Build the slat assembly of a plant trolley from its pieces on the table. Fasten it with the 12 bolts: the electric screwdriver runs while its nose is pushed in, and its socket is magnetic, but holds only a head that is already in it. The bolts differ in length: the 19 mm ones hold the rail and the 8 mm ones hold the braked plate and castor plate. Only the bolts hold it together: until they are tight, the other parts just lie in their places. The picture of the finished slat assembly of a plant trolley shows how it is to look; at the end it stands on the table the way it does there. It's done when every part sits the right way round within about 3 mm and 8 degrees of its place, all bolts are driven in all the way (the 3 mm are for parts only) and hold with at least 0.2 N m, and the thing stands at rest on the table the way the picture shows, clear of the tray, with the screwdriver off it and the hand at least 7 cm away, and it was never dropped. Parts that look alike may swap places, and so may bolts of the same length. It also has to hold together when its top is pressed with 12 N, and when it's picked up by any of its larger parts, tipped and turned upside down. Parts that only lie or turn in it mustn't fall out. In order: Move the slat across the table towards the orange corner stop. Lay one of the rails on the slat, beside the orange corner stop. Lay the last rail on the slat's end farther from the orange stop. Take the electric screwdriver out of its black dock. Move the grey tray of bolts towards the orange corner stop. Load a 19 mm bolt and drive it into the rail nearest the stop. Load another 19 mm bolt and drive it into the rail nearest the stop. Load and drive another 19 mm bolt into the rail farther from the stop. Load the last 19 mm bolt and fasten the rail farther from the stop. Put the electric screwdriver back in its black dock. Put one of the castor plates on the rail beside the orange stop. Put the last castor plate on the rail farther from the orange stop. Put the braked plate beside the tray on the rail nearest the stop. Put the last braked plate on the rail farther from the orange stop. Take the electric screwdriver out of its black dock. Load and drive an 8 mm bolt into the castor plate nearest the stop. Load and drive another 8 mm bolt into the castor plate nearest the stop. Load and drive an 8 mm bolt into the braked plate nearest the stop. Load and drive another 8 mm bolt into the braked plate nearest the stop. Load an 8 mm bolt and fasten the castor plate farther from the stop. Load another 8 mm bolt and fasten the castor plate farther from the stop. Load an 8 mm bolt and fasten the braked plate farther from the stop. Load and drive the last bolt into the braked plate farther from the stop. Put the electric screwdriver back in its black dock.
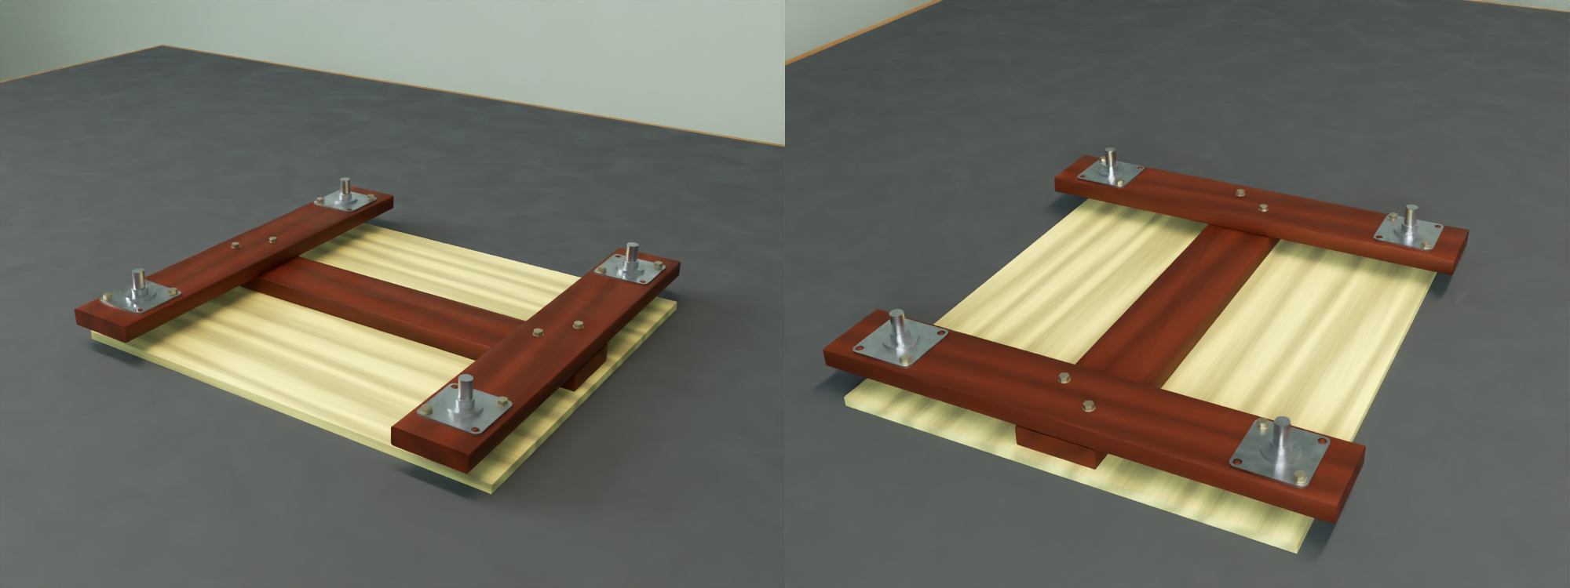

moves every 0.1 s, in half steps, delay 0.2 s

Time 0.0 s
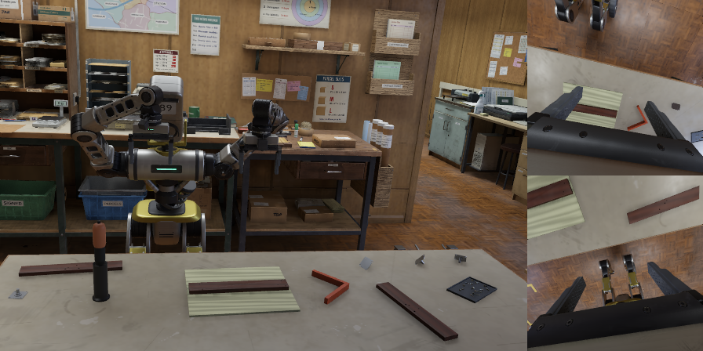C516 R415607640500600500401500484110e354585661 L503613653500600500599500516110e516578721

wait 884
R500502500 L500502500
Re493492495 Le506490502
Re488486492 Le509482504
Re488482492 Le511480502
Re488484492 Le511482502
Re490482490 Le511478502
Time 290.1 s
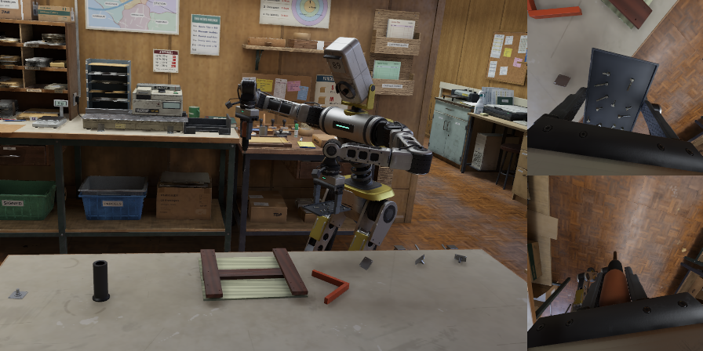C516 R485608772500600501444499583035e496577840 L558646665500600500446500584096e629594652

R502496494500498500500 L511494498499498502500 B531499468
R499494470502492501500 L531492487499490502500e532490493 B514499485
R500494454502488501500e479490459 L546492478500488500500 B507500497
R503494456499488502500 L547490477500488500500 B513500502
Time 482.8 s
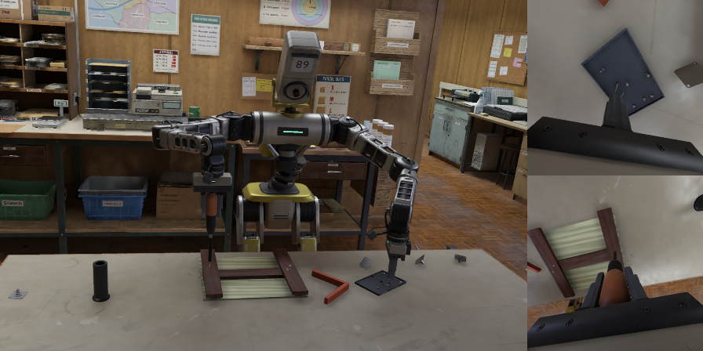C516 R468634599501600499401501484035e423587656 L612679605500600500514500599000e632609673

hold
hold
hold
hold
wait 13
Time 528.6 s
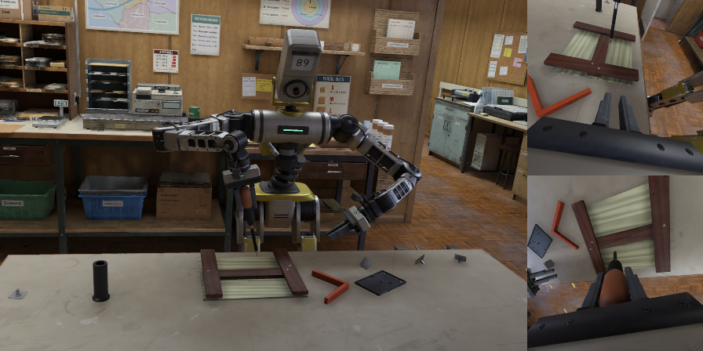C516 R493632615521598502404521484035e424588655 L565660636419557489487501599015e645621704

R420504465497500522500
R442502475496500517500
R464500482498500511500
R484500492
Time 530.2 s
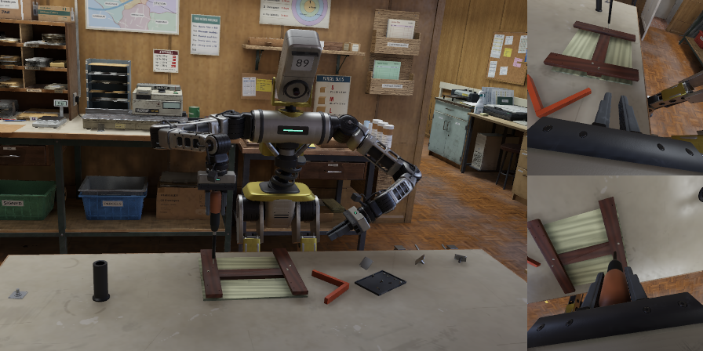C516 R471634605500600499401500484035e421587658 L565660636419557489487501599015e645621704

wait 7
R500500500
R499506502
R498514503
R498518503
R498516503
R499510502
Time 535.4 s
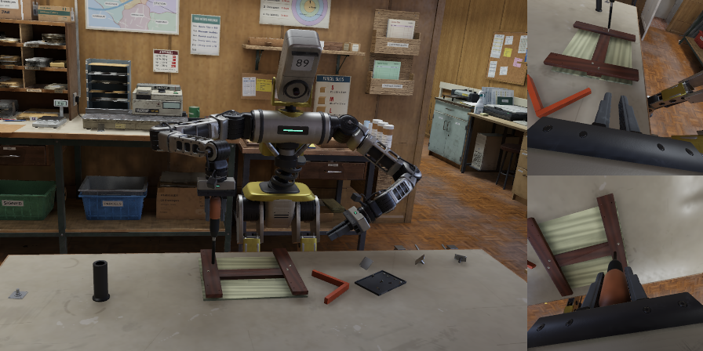C516 R471639606500600499401500484035e421589659 L565660636419557489487501599015e645621704

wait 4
R500500500 L496500499
R500504500 L486504495501498498500
R500510500 L470508487501494498503
R500514500 L450510478501488498500
R499516502 L431516470502484497494
R499514502 L418518461502482494500
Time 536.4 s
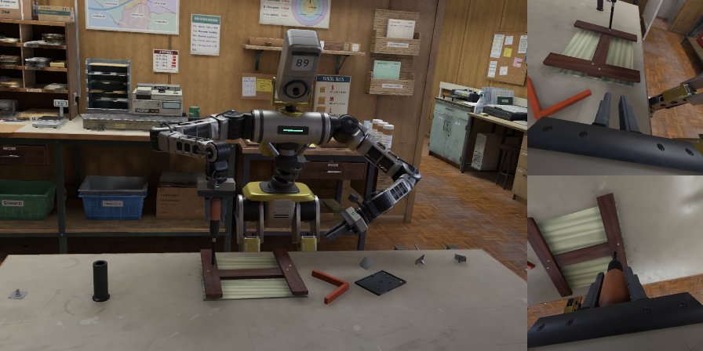C516 R471640606500600499401500484035e421589659 L562661634419558488485500599016e644622702

R499516502 L411520456502482494500
R500516500 L408520454502480494500
L410520455502478494497
R498514499 L411520454502478494504
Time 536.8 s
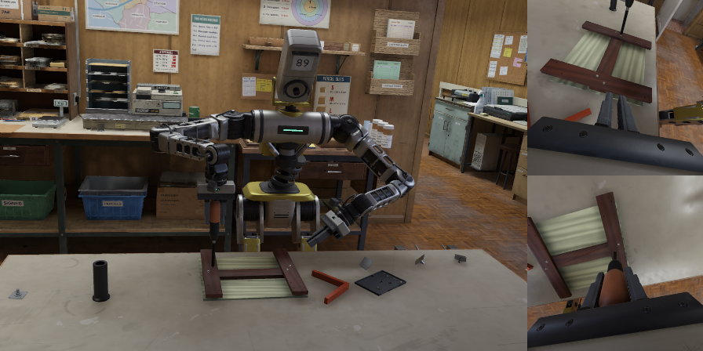C516 R471642606500600499401500484035e421590659 L545664627423561479473499596010e635627692

L412520455502480494500
L412520455502480494500
L419522459501480496495
L433522464501482496500
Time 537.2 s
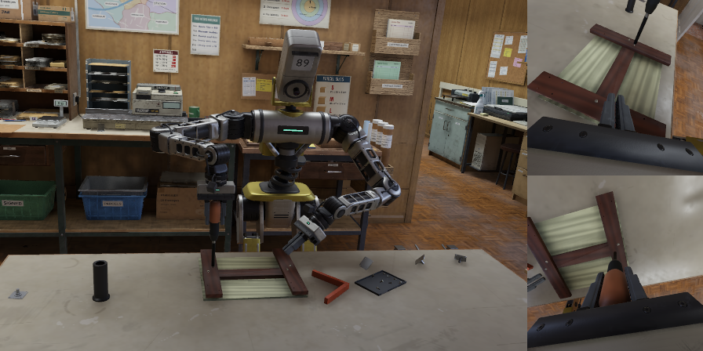C516 R471642606500600499401500484035e421590659 L525669617430564469459499591004e619632681

R500512500 L451526472502486497500
L470530484502492497500
L485532494501496498500
R500512500 L495528497
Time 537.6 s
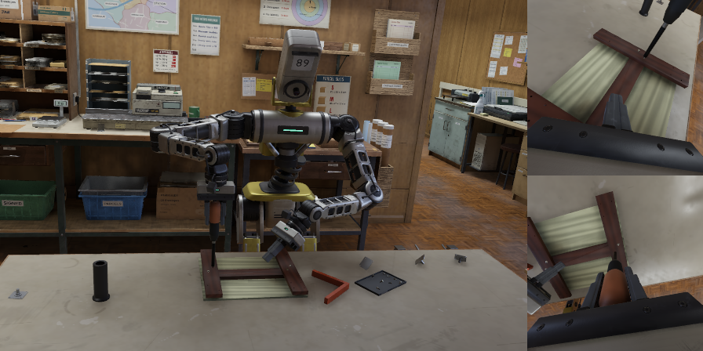C516 R471642606500600499401500484035e421590659 L510673610436566462448500586000e602635676

L501524498
R500514500 L501518498
L500510500
L500506500
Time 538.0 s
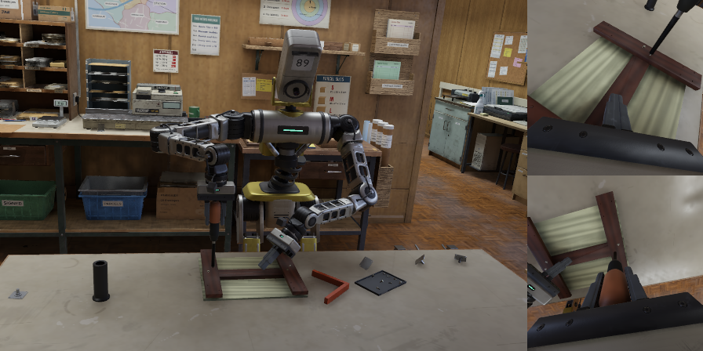C516 R471642606500600499401500484035e421590659 L509679609437567461447500585000e599637676

hold
L499502497
hold
hold
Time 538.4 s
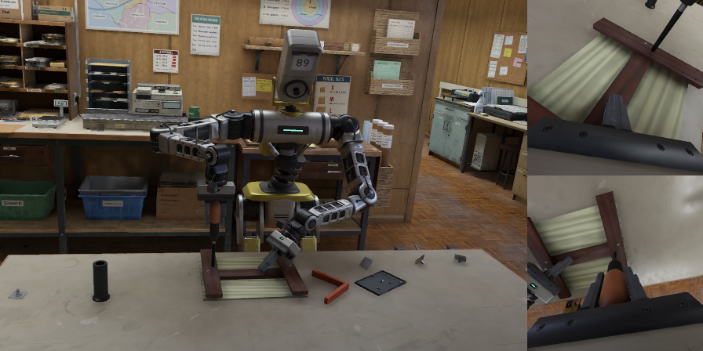C516 R471643606500600499401500484035e421590659 L509681609437567461447500585000e598637676

hold
hold
L500502500
R497512501
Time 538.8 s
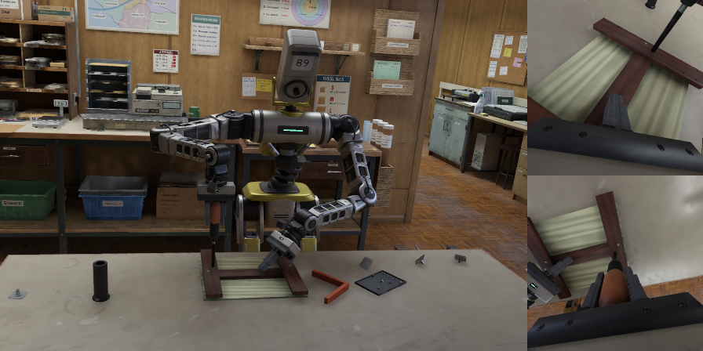C516 R471643606500600499401500484035e421590659 L509681609437567461447500585000e598637676

R498514499
hold
hold
hold
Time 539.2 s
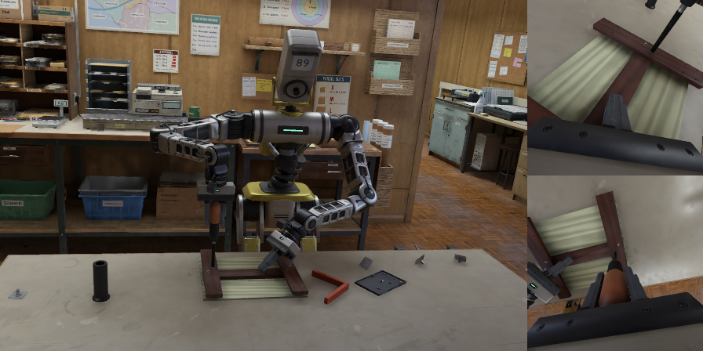C516 R471643606500600499401500484035e421590659 L509681609437567461447500585000e598637676

R498514499
hold
hold
hold
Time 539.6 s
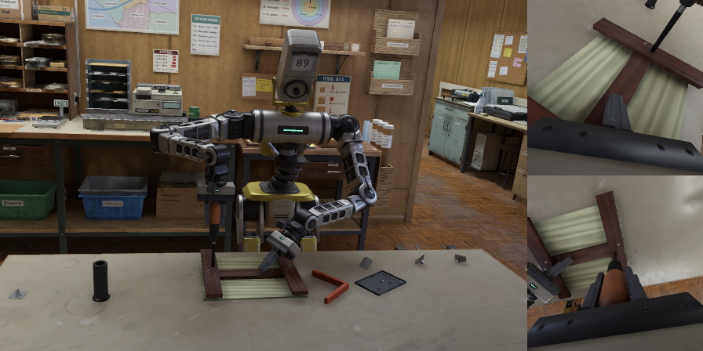C516 R471643606500600499401500484035e421590659 L509681609437567461447500585000e598637676

hold
hold
R499514502
hold
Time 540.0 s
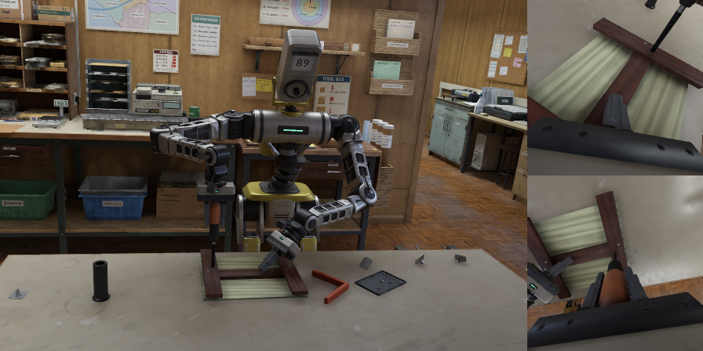C516 R471643606500600499401500484035e421590659 L509681609437567461447500585000e598637676

hold
hold
hold
hold
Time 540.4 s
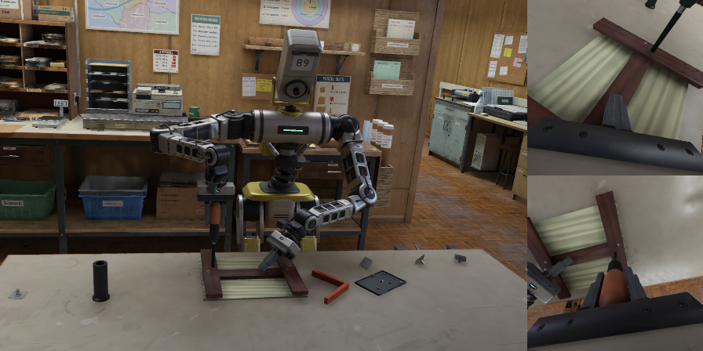C516 R471643606500600499401500484035e421590659 L509681609437567461447500585000e598637676

hold
R498512499
hold
hold
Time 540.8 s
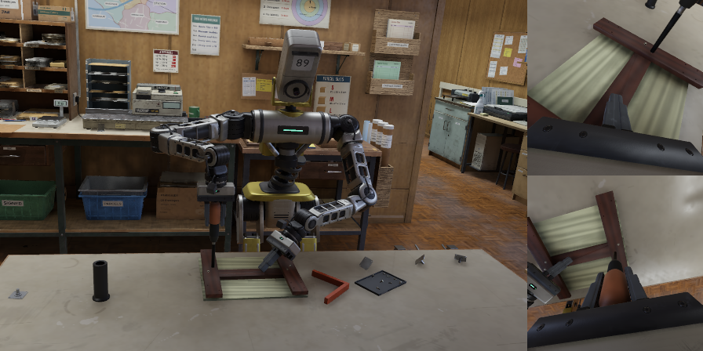C516 R471643606500600499401500484035e421590659 L509681609437567461447500585000e598637676

R500512500
hold
R498514499
R497514501
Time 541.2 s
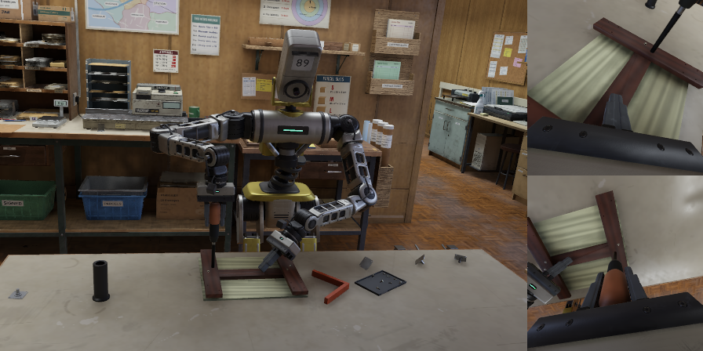C516 R471643606500600499401500484035e421590659 L509681609437567461447500585000e598637676

hold
R499512502
hold
hold
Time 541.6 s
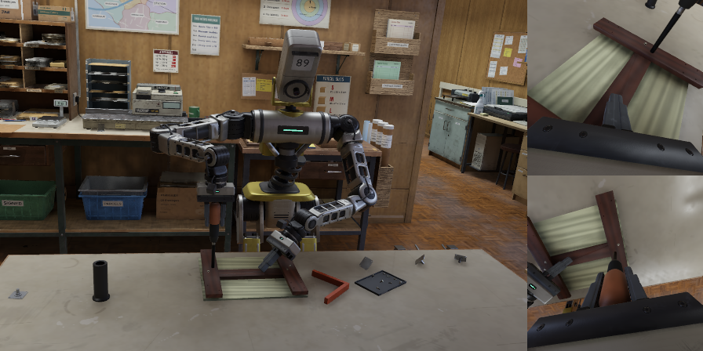C516 R471643606501600499401500484035e421590659 L509681609437567461447500585000e598637676

R498514499
hold
hold
hold
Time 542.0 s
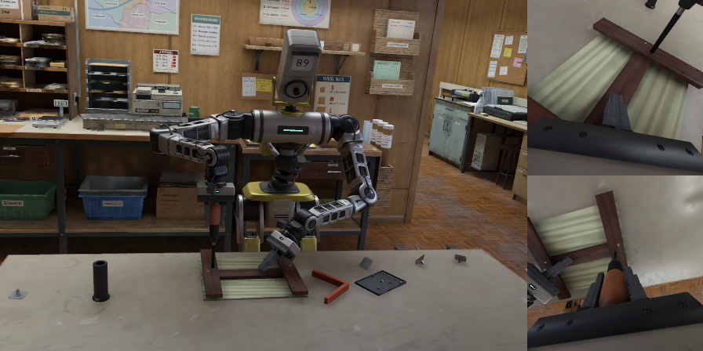C516 R471644606501600499401500484035e421590659 L509681609437567461447500585000e598637676

hold
hold
hold
hold
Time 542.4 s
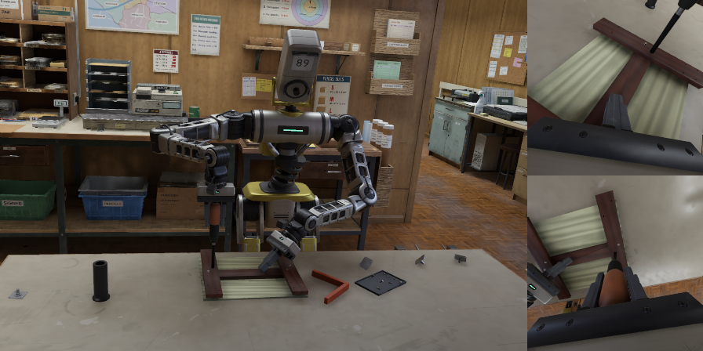C516 R471644606500600499401500484035e421591659 L509681609437567461447500585000e598637676

hold
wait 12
R499510502
R499504502
R497492501
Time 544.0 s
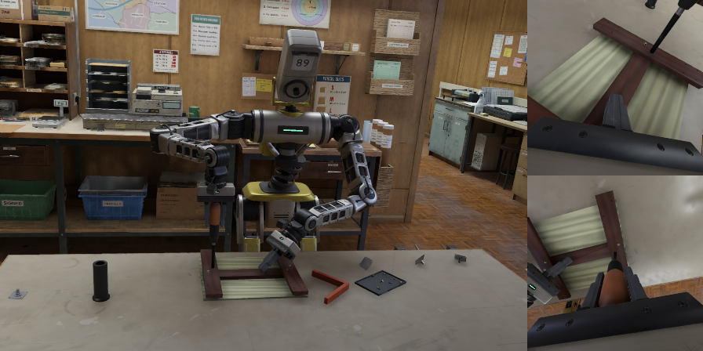C516 R471644606500600499401500484035e421591659 L509681609437567461447500585000e598637676

R497480501
R499470502
R502456501 L500500500
R503462499 L502492501
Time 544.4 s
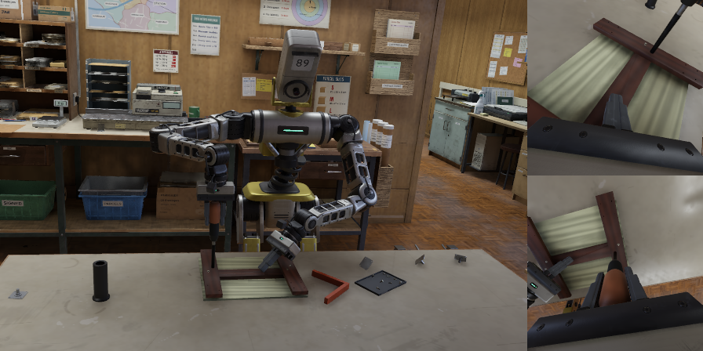C516 R470642606501600499401501484035e421590659 L508681609437567461447500585000e599637676

R501474498 L502482501
L501474498
R500494500 L501470498
L500476500
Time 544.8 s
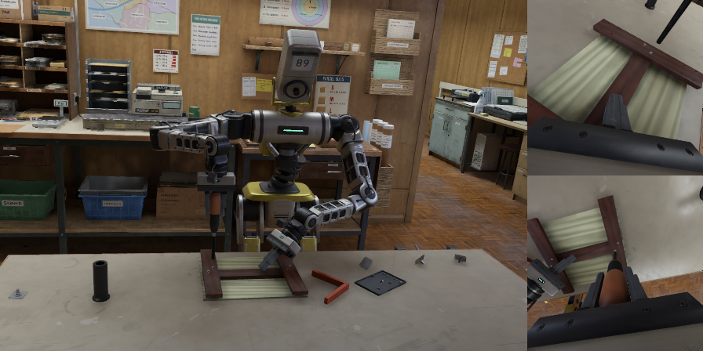C516 R471635606500600499401500484035e421588659 L509679609437567461447500585000e599637676

L500482500
hold
L500496500
hold
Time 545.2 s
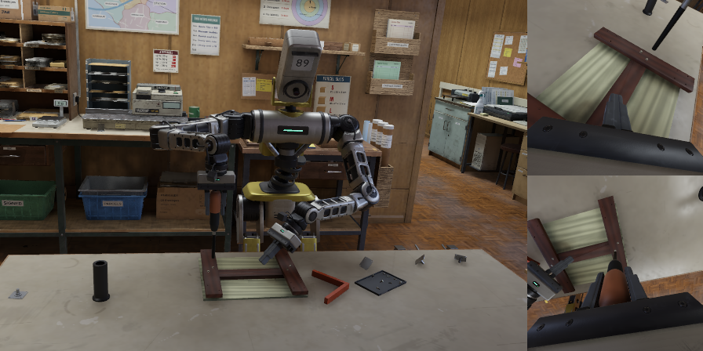C516 R471634606500600499401500484035e421588658 L509674609437567461447500585000e600635675

hold
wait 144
R497494505 L508498503498504499500
R489488512 L517496507496510495500
R477474523 L537490513495520489500
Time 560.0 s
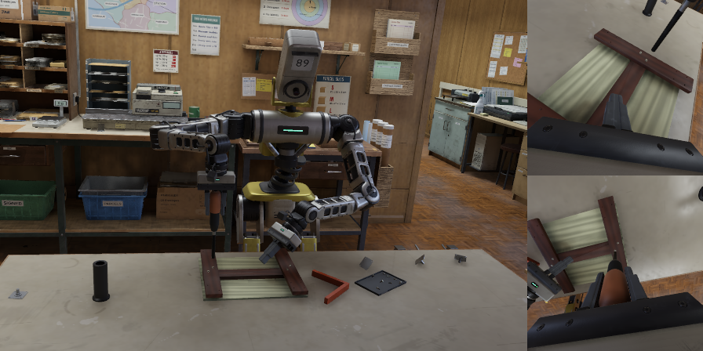C516 R471634606500600499401500484035e421588658 L509673609437567461447500585000e600635675

R465462537 L561486520494532484500
R453454551 L581480526490544479500
R446450562 L597476532490550476500
R442452567 L603472534489554473500
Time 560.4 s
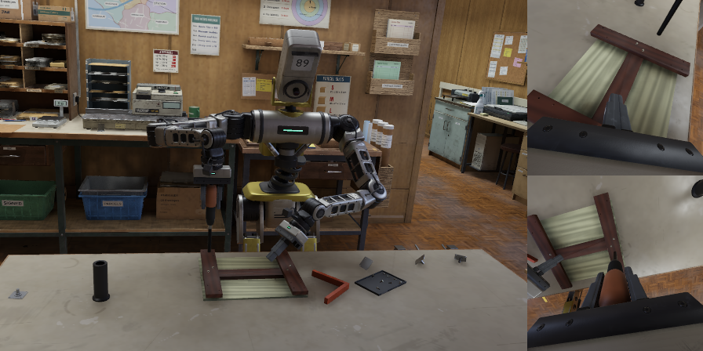C516 R466630611501600499401500484035e417586663 L517671611437570467460506591000e608631674

R441456569 L603468534489556473500
R437462571 L601468533489556473500
R430468574 L601472530489556473500
R428472577 L601472530489556473500
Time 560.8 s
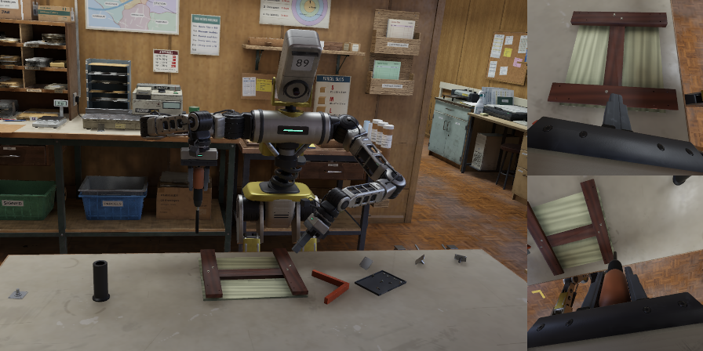C516 R454620624501600499401500484035e408583678 L538666618442580484499519598000e624621675

R430474578 L601468533489556473500
R431478579e487504600 L601466533489556473500
R431484579 L602468528489554473500
R433490577 L603468527489554470500
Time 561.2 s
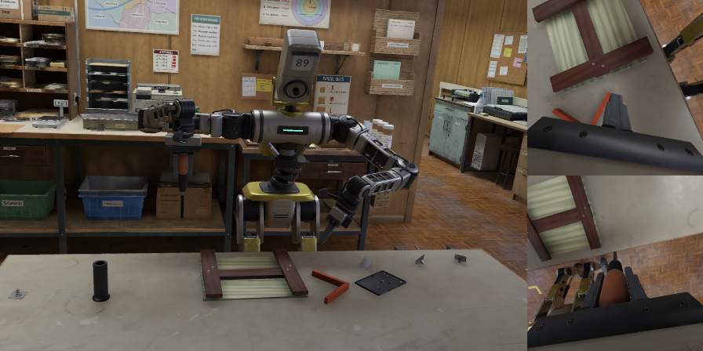C516 R439614641501600499401500484035e402582699 L559659625455589498542523588000e634611678

R435492577e513476613 L605464528489556470500
R439496572e522460610 L606466526490556472500
R444500564e530456598 L607468520489554473500
R455500549e529468571 L604474518491552474500
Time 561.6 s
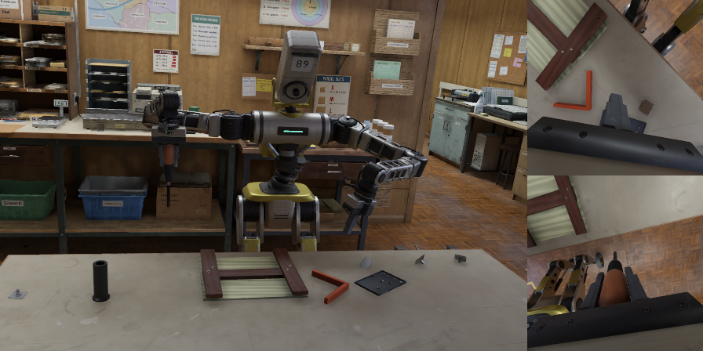C516 R425612657501600499401500484035e402581722 L581652631474597504577518562000e642602683

R469496532 L595476517491546477500
R483498518e511486522 L573482514492536483500
L549490509495524487500
L527496506498514492500
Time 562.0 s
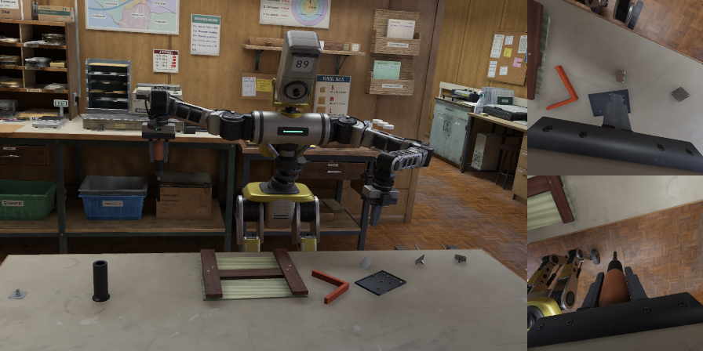C516 R415612668501600499401500484035e408574739 L602646635493600502596506528000e650596691

hold
hold
hold
hold
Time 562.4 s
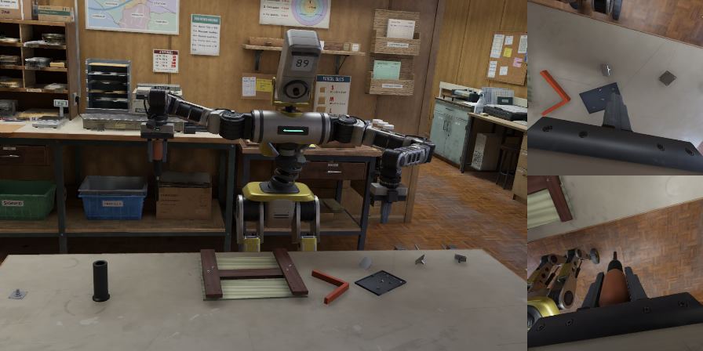C516 R414612669500600499401500484035e408573740 L609645636500600500599500515000e652594694

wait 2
L502500501 B500500503
R503498495 L507500505500498500500 B500500509
R508498484500496500500 L514500512500496500500 B500500518
R514496476500494500500 L519500518499494502500 B500500526
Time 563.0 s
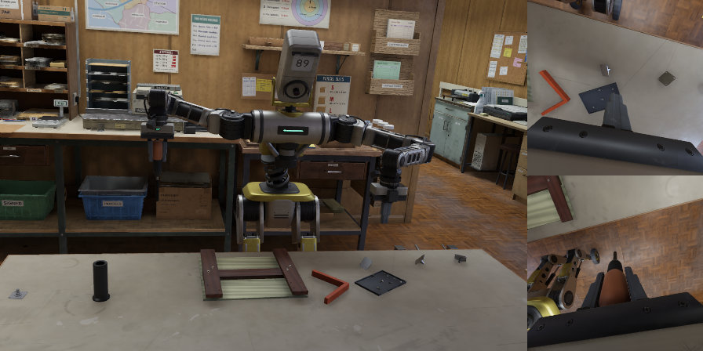C516 R415612668500600499401500483035e408573740 L610644637500600500599500516000e652594695

R518498474500492500500 L523500520499492502500 B500500534
R520498475500492500500 L523500523500492500500 B500500542
R520498475500494500500 L520500524500494500500 B499500549
R520498475500494500500 L519500522500494500500 B499500555
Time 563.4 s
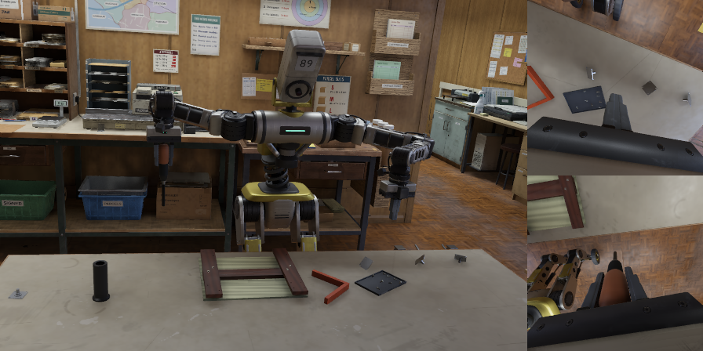C516 R424612654501600499405500470035e406573726 L621644648499600500596501529000e656593709

R519498479500494500500 L517500521500494500500 B500500561
R518498481500494500500 L514502522500494500500 B500500566
R518498484500494500500 L513502521500494500500 B500500571
R518498488500494500500 L509500518500494500500 B499500575
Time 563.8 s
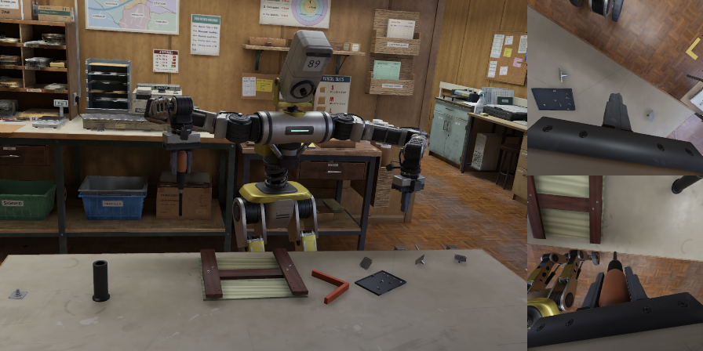C516 R443612633501600500413501450035e408573699 L637644671500600500587501549000e658592736

R516498491 L508498517500496500500 B499500579
R513498492500496500500 L506500516500496500500 B500500581
R512498493 L503500514 B500500583
R511498495e503510488 L502500508 B500500584
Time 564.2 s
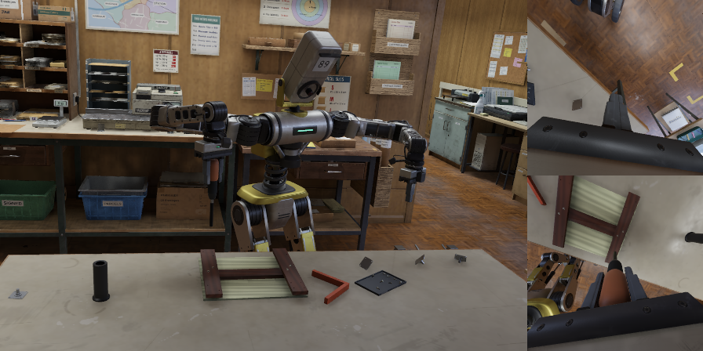C516 R471612615501600500429501430035e419574668 L649644701500600499571501570000e653591769

R506498499498498499500 L500500507500498500500e499494504 B499500584
B499500583
L500498500 B499500582
R497498501500502500500 L501500496500502500500 B500500580
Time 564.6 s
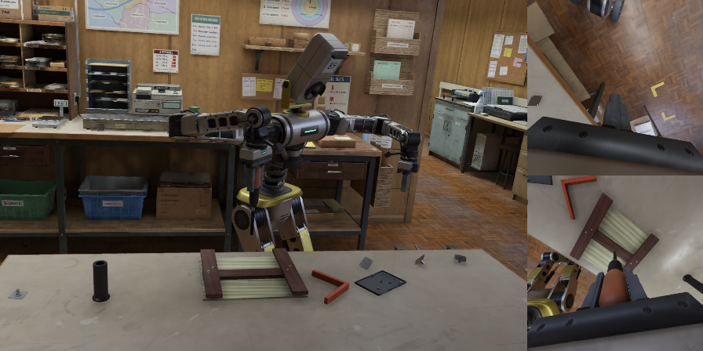C516 R504612603501600500450500413035e439575641 L652645734500600499550501587000e639591801

R494498501 L502502494 B500500576
R487498501500502500500 L502500489502502501500 B500500572
R483498500500504500500 L502500487502504501500 B499500567
R483498500 L504500483500504500500 B499500562
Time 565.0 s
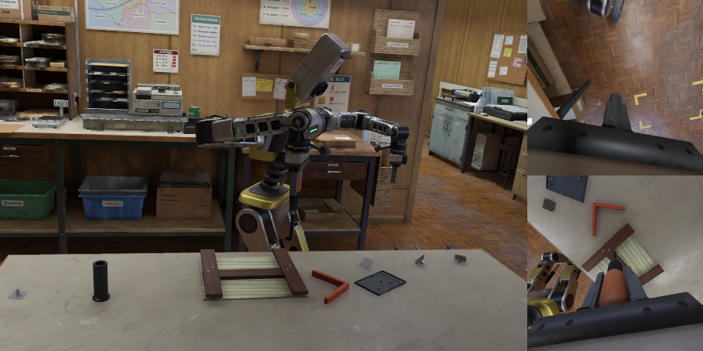C516 R533612601501600500471501404035e463575623 L648645762500600499529501596000e619590825

R481498499500504500500 L507500483500504500500 B500500557
R478498497500506500500 L508500481500504500500 B500500550
R476498496500506500500 L509500477500506500500 B500500543
R472498495500506500500 L510500475501506498500 B500500536
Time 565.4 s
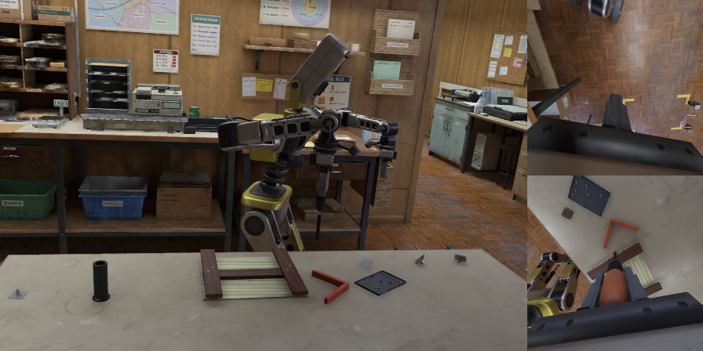C516 R552612604501600500486501401035e481575615 L642644780500600500514500599000e602591838

R470498494500506500500 L511500476501506498500 B500500528
R471498492500506500500 L512500475500508500500 B500500520
R468498493500508500500 L513500470500508500500 B500500512
R467498492500508500500 L513500470500506500500 B498500504
